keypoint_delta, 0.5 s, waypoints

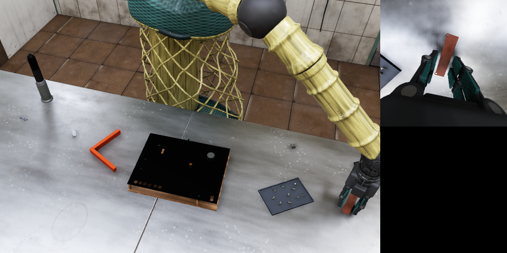R 495 978 601, 0 100 0, 80 0 -60, 34. Base. Camera 1762, 0 73 69, 100 0 0

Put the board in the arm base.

R500507500 B500500500
